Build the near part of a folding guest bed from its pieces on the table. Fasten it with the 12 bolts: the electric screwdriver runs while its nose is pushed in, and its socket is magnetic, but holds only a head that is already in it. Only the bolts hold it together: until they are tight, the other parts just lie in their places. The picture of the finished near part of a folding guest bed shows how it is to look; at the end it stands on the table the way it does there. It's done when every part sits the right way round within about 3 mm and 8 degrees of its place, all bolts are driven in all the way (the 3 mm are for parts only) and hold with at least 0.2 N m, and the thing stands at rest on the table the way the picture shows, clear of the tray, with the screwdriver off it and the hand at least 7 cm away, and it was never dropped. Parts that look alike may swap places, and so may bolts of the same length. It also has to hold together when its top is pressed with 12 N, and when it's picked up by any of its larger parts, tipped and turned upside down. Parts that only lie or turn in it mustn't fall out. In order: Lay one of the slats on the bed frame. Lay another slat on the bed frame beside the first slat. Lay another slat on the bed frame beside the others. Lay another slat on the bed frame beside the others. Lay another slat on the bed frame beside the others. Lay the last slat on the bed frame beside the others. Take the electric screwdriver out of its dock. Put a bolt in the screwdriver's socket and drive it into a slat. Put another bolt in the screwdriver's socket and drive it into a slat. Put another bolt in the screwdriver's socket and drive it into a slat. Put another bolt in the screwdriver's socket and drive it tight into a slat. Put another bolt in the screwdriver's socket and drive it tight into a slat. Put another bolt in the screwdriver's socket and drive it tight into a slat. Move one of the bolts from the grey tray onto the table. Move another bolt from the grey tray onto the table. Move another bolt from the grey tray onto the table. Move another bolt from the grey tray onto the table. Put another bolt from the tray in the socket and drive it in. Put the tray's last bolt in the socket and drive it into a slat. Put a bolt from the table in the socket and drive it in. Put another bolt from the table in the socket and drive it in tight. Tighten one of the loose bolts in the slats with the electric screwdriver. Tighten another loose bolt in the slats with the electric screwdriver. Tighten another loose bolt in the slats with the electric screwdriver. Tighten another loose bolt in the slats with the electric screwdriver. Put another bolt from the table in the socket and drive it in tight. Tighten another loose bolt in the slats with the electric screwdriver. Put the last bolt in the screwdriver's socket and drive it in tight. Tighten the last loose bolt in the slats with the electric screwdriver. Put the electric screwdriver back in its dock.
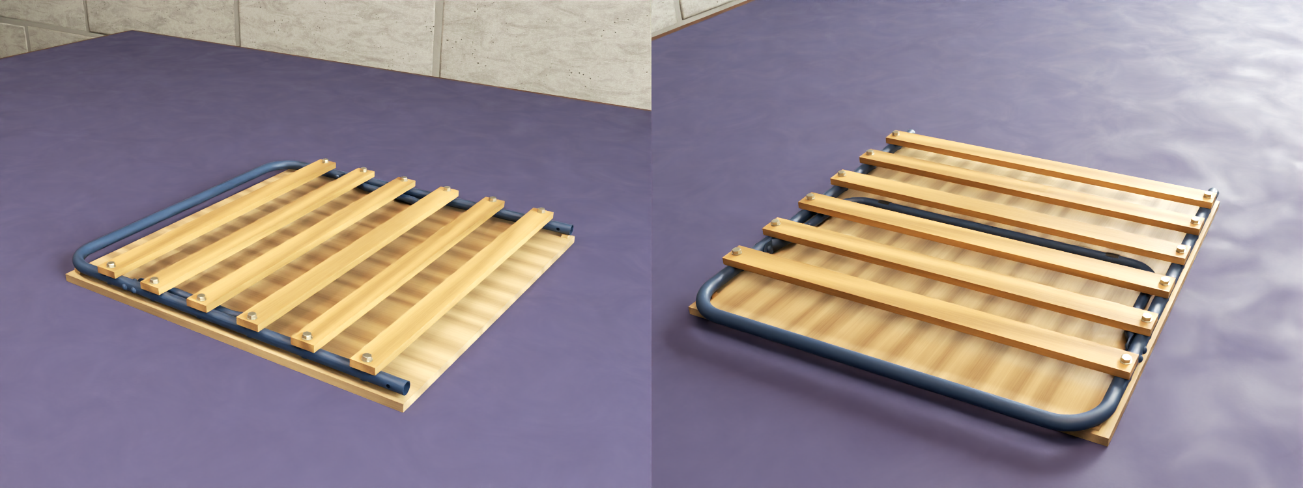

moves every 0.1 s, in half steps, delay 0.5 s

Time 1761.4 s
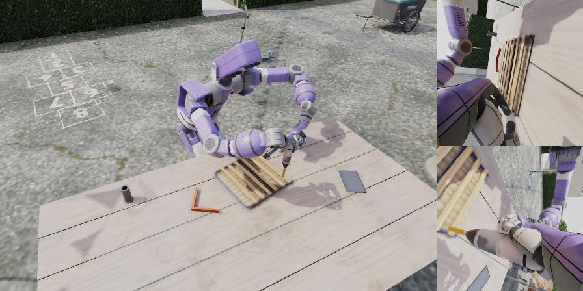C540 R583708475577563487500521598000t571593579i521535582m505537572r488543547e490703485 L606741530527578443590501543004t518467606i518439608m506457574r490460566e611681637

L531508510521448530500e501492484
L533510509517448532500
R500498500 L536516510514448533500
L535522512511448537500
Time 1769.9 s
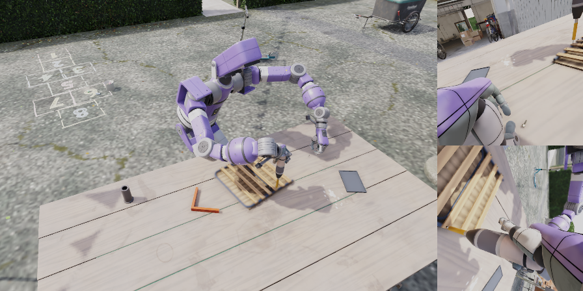C540 R578716471576563484500523597000t571593579i521535582m505537572r488543547e485705485 L629758540470595491472500596004t518467606i518439608m506456575r490460566e612682630

R498500501
R500500500
R500500500
hold
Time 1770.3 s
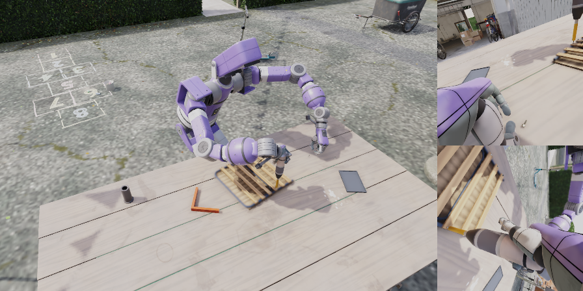C540 R578716471576563484500523597000t571593579i521535582m505537572r488543547e485705485 L629758540470595491472500596004t518467606i518439608m506456575r490460566e612682630

R498500501
R499500503
R502500504
hold
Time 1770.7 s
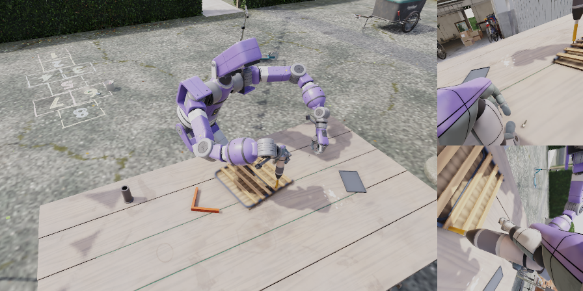C540 R578717471576563484500523597000t571593579i521535582m505537572r488543547e485706485 L629758540470595491472500596004t518467606i518439608m506456575r490460566e612682630

R501500502
R501500502
R501500502
R500500500
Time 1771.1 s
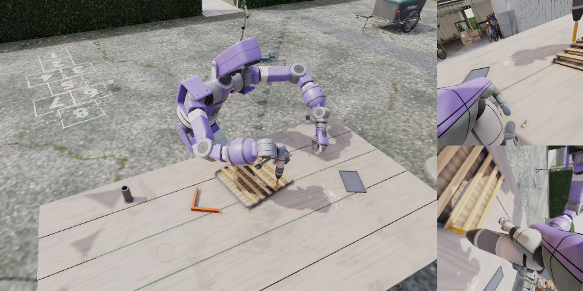C540 R578717471576563484500523597000t571593579i521535582m505537572r488543547e485706485 L629758540470595491472500596004t518467606i518439608m506456575r490460566e612682630

R498502501
hold
R500500500
R500500500
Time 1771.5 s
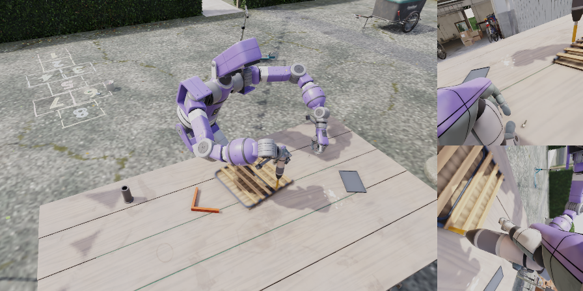C540 R578717472576563484500523597000t571593579i521535582m505537572r488543547e485706485 L629758540470595491472500596004t518467606i518439608m506456575r490460566e612682630

hold
R498502501
R500498500
R500498500
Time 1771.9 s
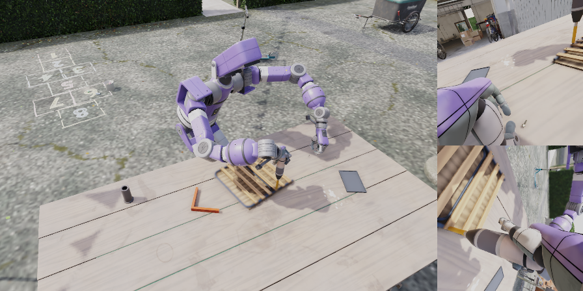C540 R578718472576563484500523597000t571593579i521535582m505537572r488543547e485706485 L629758540470595491472500596004t518467606i518439608m506456575r490460566e612682630

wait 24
R501500502
hold
R502500504
hold
hold
R497500499
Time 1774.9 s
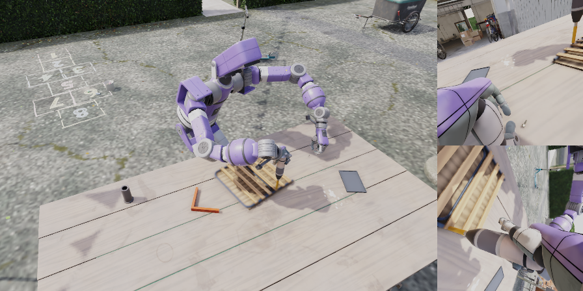C540 R578718472576564484500523597000t571593579i521535582m505537572r488543547e485706486 L629758540470595491472500596004t518467606i518439608m506456575r490460566e612682630

R498498496
R500498496
R504500498
R504500503
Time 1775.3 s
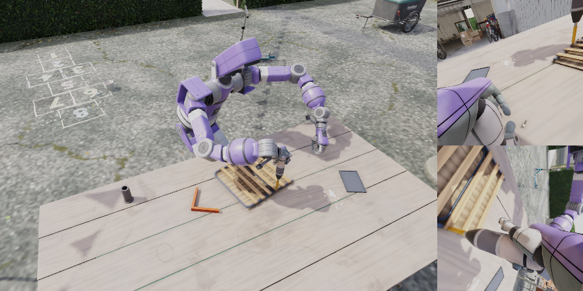C540 R579718472575564484500524597000t571593579i521535582m505537572r488543547e485706486 L629758540470595491472500596004t518467606i518439608m506456575r490460566e612682630

R501498506
R499498507
R494498501
R494498496
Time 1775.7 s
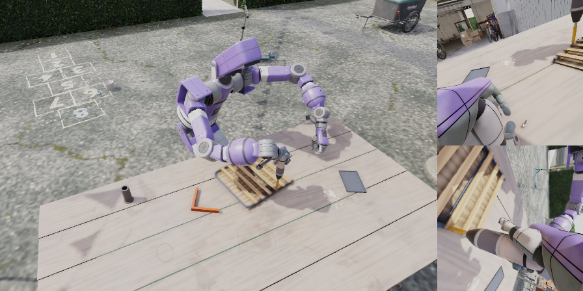C540 R579718471576564485500523597000t571593579i521535582m505537572r488543547e485706486 L629758540470595491472500596004t518467606i518439608m506456575r490460566e612682630

R497500493
R501500493
R506500499
R507500506
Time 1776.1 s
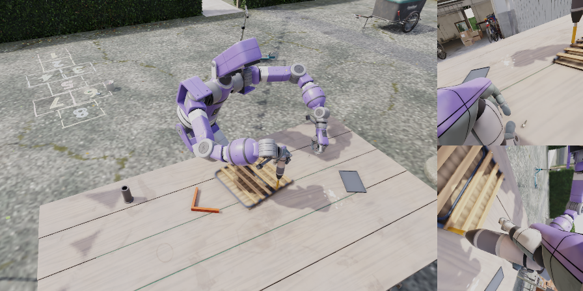C540 R579718472576564484500524597000t571593579i521535582m505537572r488543547e485707486 L629758540470595491472500596004t518467606i518439608m506456575r490460566e612682630

R502500508
R497500508
R494498501
R494498496
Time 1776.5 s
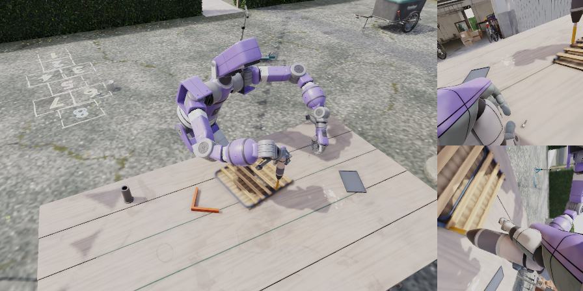C540 R579718471576563485500523597000t571593579i521535582m505537572r488543547e485706486 L629758540470595491472500596004t518467606i518439608m506456575r490460566e612682630

R497500493
R502500495
R504498500
R504498503
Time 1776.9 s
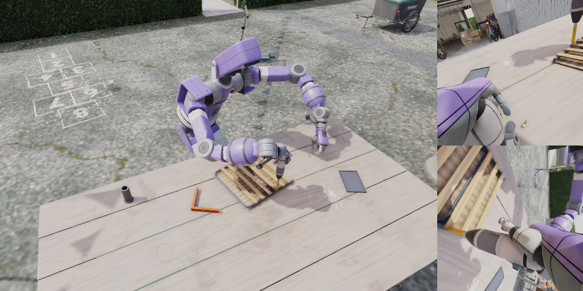C540 R579718472575564484500524597000t571593579i521535582m505537571r488543547e485707486 L629758540470595491472500596004t518467606i518439608m506456575r490460566e612682630

R500500504
R498500505
R498498501
R499498498
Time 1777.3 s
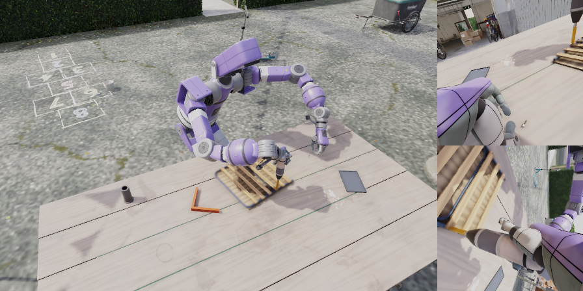C540 R579718472576564485500523597000t571593579i521535582m505537572r488543547e485706486 L629758540470595491472500596004t518467606i518439608m506456575r490460566e612682630

hold
hold
hold
hold
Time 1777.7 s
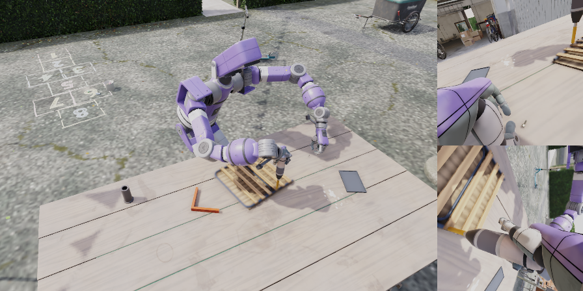C540 R579718472575564484500524597000t571593579i521535582m505537571r488543547e485707486 L629758540470595491472500596004t518467606i518439608m506456575r490460566e612682630

Re539542530
hold
hold
R499500498
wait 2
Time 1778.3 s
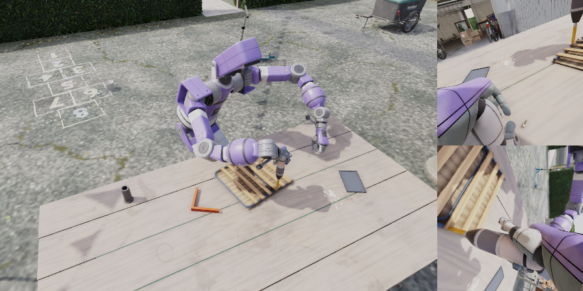C540 R579718472576563484500524597000t571593579i521535582m505537572r488543547e488710488 L629758540470595491472500596004t518467606i518439608m506456575r490460566e612681630

hold
hold
hold
hold
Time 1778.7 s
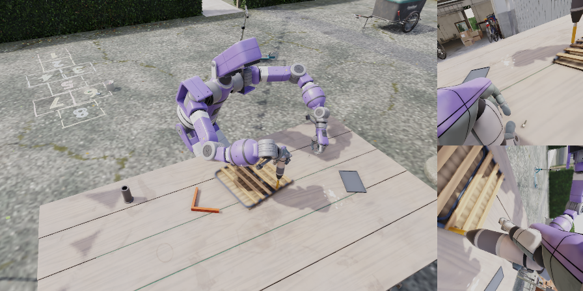C540 R579718472576564484500523597000t571593579i521535582m505537571r488543547e490712489 L629758540470595491472500596004t518467606i518439608m506456575r490460566e612681630

hold
hold
hold
hold
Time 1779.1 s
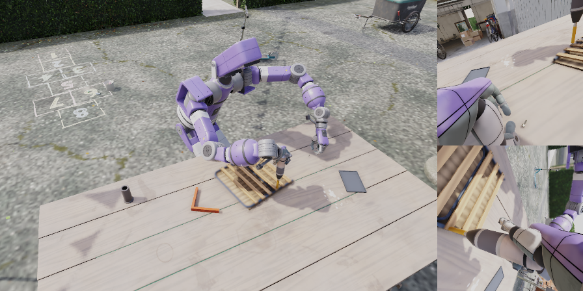C540 R579718472576564484500523597000t571593579i521535582m505537571r488543547e490712489 L629758540470595491472500596004t518467606i518439608m506456575r490460566e612682630

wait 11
R500502500
R500504500
R500506500
R500508500
R503508501
R503510501
R502510499
Ri501498493
hold
hold
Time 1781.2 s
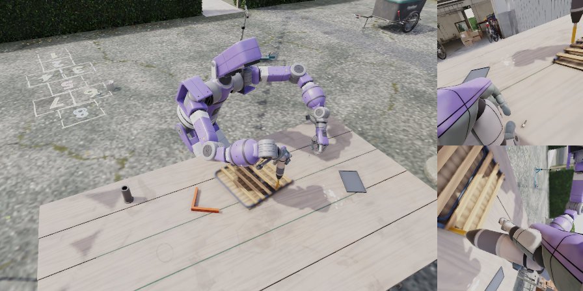C540 R579719472575564484500523597000t571593579i521535582m505537571r488543547e490712489 L629758540470595491472500596004t518467606i518439608m506456575r490460566e612681630

hold
hold
hold
hold
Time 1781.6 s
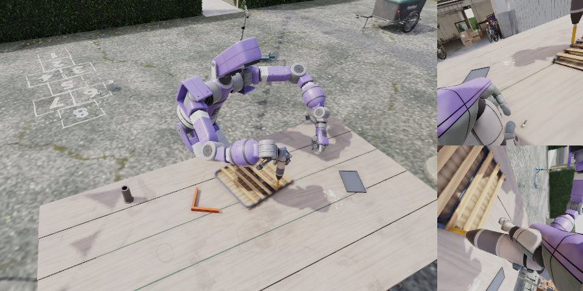C540 R579719472575564484500523597000t571593579i521534581m505537571r488543547e490712490 L629758540470595491472500596004t518467606i518439608m506456575r490460566e612682630

hold
hold
hold
hold
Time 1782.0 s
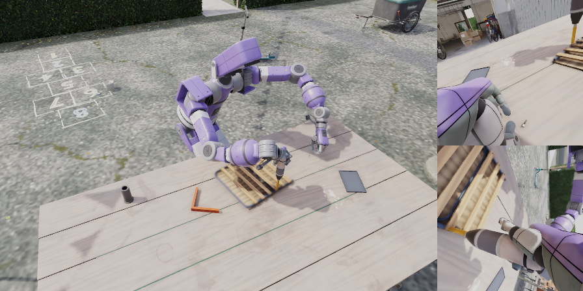C540 R579719472575564484500523597000t571593579i521534581m505537571r488543547e491712490 L629758540470595491472500596004t518467606i518439608m506456575r490460566e612682630

hold
hold
hold
hold
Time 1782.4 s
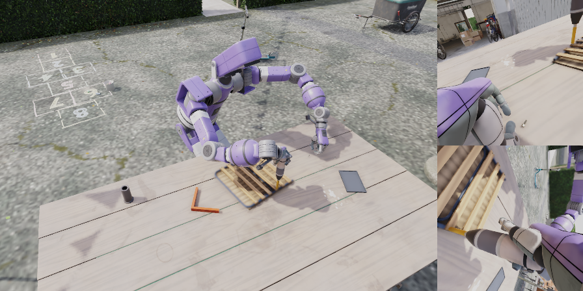C540 R579719472575564484500523597000t571593579i521534581m505537571r488543547e491712490 L629758540470595491472500596004t518467606i518439608m506456575r490460566e612682630

hold
hold
hold
hold
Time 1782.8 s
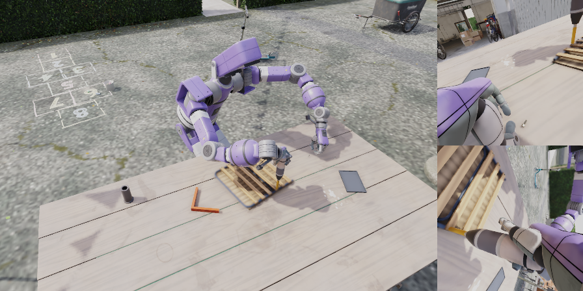C540 R579719472575564485500523597000t571593579i521534581m505537571r488543547e491712490 L629758540470595491472500596004t518467606i518439608m506456575r490460566e612682630

hold
R500506500
R498508501
hold
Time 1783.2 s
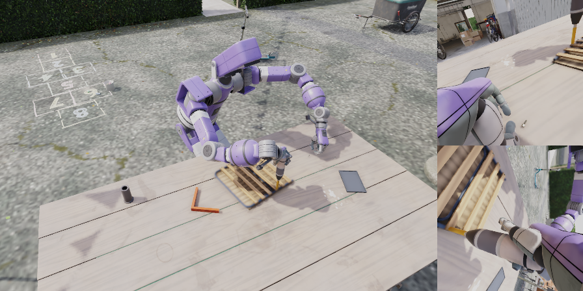C540 R579719472575564485500523597000t571593579i521534581m505537571r488543547e490712490 L629758540470595491472500596004t518467606i518439608m506456575r490460566e612682630

R500506500
hold
hold
hold
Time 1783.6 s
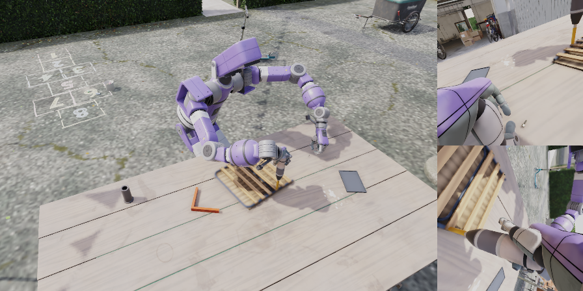C540 R579720472575564485500523597000t571593579i521534581m505537571r488543547e490713490 L629758540470595491472500596004t518467606i518439608m506456575r490460566e612681630

hold
hold
R502506499
hold
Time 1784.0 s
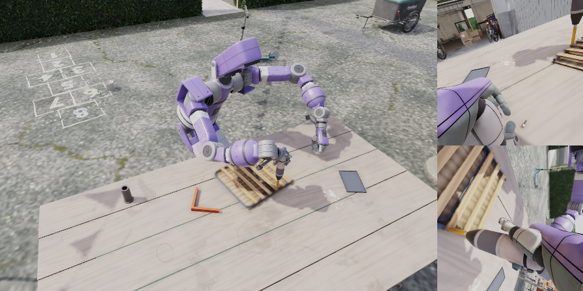C540 R579720472575564484500524597000t571593579i521534581m505537571r488543547e490713490 L629758540470595491472500596004t518467606i518439608m506456575r490460566e612682630

hold
R500506500
hold
hold
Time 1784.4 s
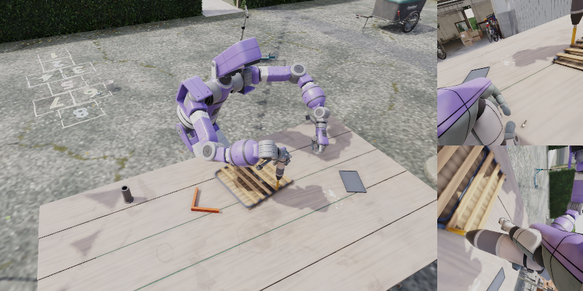C540 R579720472575564484500524597000t571593579i521534581m505537571r488543547e490713490 L629758540470595491472500596004t518467606i518439608m506456575r490460566e612681630

hold
hold
hold
hold
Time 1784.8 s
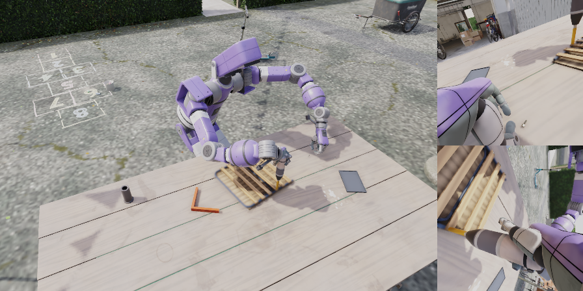C540 R579720472575564484500524597000t571593579i521534581m505537571r488543547e490713490 L629758540470595491472500596004t518467606i518439608m506456575r490460566e612681630

hold
R500506500
hold
hold
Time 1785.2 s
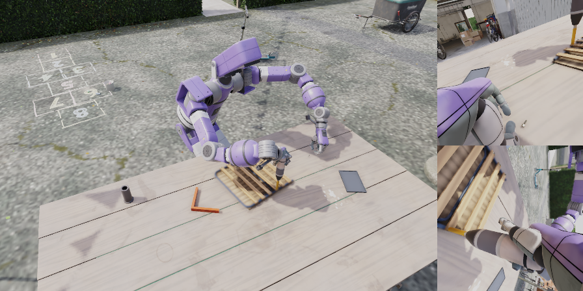C540 R579720472575564485500524597000t571593579i521534581m504537571r488543547e490713490 L629758540470595491472500596004t518467606i518439608m506456575r490460566e612681630

R501506497
hold
hold
R500506500
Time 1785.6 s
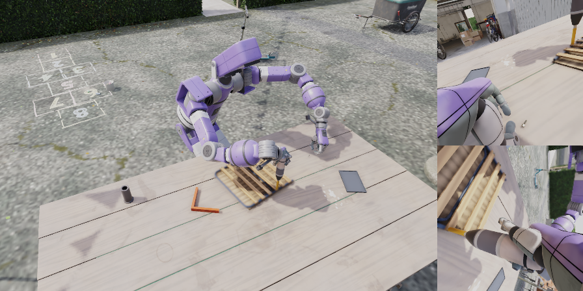C540 R579720472575564485500524597000t571593579i521534581m504537571r488543547e490713490 L629758540470595491472500596004t518467606i518439608m506456575r490460566e612681630

hold
R500502500
R500498500
R498496510492500497500
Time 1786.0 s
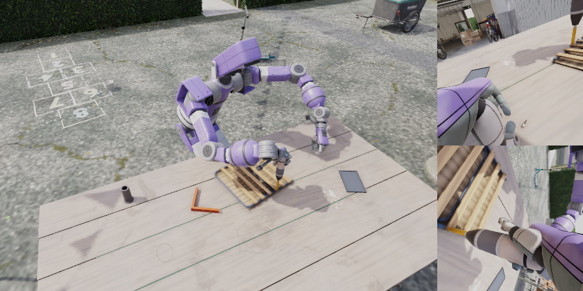C540 R579720472575564485500523597000t571593579i521534581m504537571r488543547e490713490 L629758540470595491472500596004t518467606i518439608m506456575r490460566e612681630

R493496523482500495500
R489500538473500491500
R486502549468500489500
R483504552464500489500
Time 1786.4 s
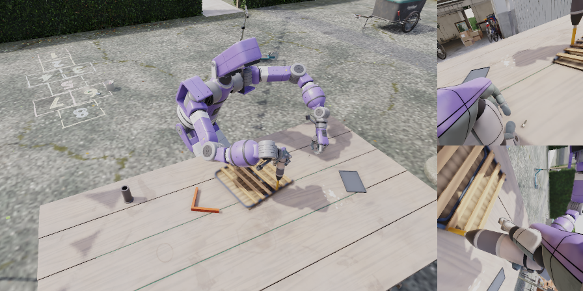C540 R579720472575564485500523597000t571593579i521534581m504537571r488543547e490713490 L629758540470595491472500596004t518467606i518439608m506456575r490460566e612682630

R485508552465500488500
R487506546471500490500
R489502532480500494500
R495488513493498499500
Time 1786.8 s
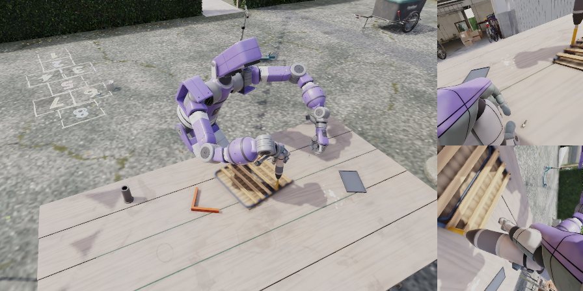C540 R577719478578558475502538593000t571593579i521534581m505536572r488543547e484718490 L629758540470595491472500596004t518467606i518439608m506456575r490460566e612682630

R503474492506498504500
R510462466521500508500
R516456446536500511500
R519460438542500513500
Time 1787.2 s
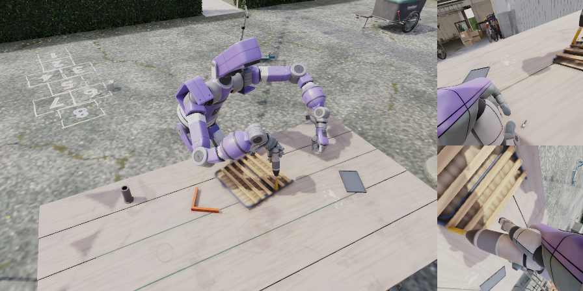C540 R574720487582544463506558581000t571593579i521534581m505536572r488543547e477724492 L629758540470595491472500596004t518467606i518439608m506456575r490460566e612682630

R517466439542500513500
R513478454532500511500
R509488472521500508500
R503496488
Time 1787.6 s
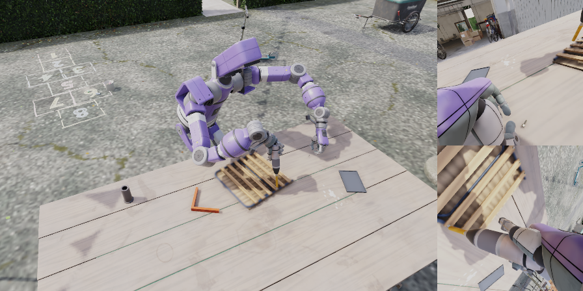C540 R575715484580549467504551586000t571593579i521534581m505536572r488543547e483718490 L629758540470595491472500596004t518467606i518439608m506456575r490460566e612681630

hold
hold
hold
hold
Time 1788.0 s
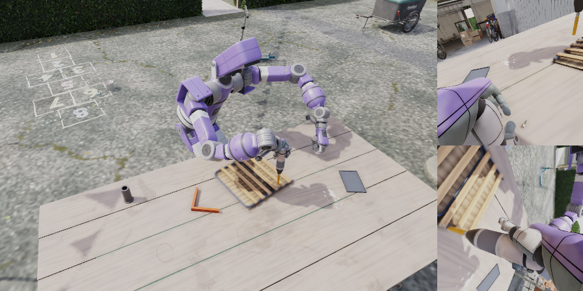C540 R579710473576562483500526597000t571593579i521534581m505536572r488543547e492708488 L629758540470595491472500596004t518467606i518439608m506456575r490460566e612681630

hold
hold
R500498500501500502500
hold
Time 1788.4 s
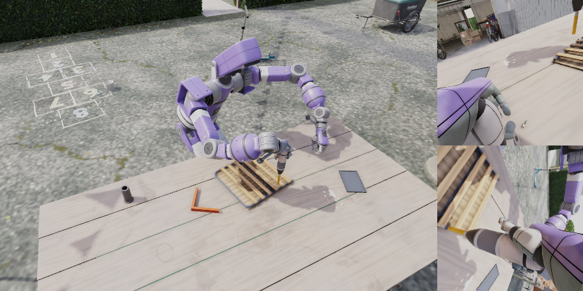C540 R579710472576563484500524597000t571593579i521534581m505536572r488543547e492707488 L629758540470595491472500596004t518467606i518439608m506456575r490460566e612681630

hold
R498498501
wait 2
R497494499
R496480495
R493468490501502502500
R486472485
R479488479499502503500
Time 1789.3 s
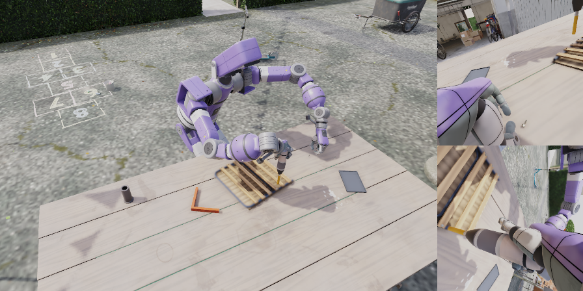C540 R579710472576563484500524597000t571593579i521534581m505536572r488543547e492707488 L629758540470595491472500596004t518467606i518439608m506456575r490460566e612681630

R472512478499502503500
R470530483
R475540490501502502500
R484534494
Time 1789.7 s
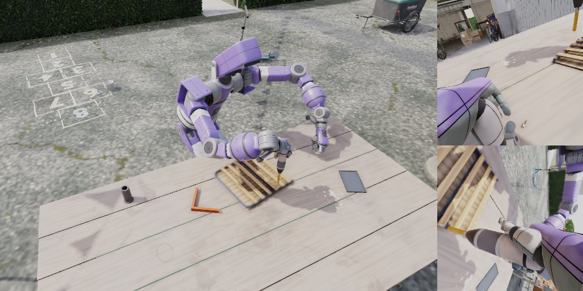C540 R578706471576564484501523597000t571593579i521534581m505536572r488543547e492704487 L629758540470595491472500596004t518467606i518439608m506456575r490460566e612681630

R493520499
hold
hold
hold
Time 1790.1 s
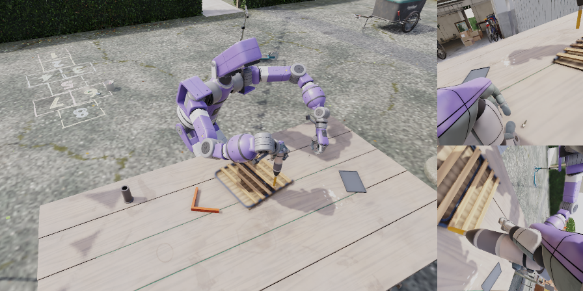C540 R572709466575564483502524597000t571593579i521534581m505536572r488543547e487708487 L629758540470595491472500596004t518467606i518439608m506456575r490460566e612682630

hold
hold
hold
hold
